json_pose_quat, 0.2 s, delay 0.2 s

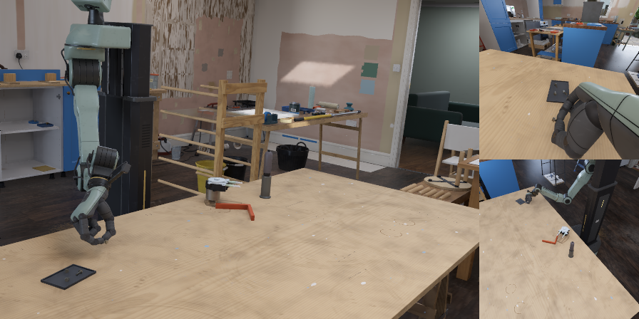R 419 589 43, -11 49 -86, 99 1 -12, 0, tips 22 48 128, 25 65 130, 8 54 76, -13 52 68. Base. Camera 1253 1715 615, -76 -61 -22, -63 77 7
{"arm": {"position": [0.419, 0.589, 0.043], "rotation": [0.223, -0.689, -0.676, -0.138], "gripper": 0.000, "thumb": [0.022, 0.048, 0.128], "index": [0.025, 0.065, 0.130], "middle": [0.008, 0.054, 0.076], "ring": [-0.013, 0.052, 0.068]}, "base": [0.000, 0.000, 0.000]}

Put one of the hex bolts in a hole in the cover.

{"arm": {"position": [0.332, 0.570, 0.052], "rotation": [0.300, -0.607, -0.726, -0.122], "thumb": [0.023, 0.052, 0.126], "index": [0.026, 0.061, 0.128], "ring": [-0.013, 0.051, 0.067]}}
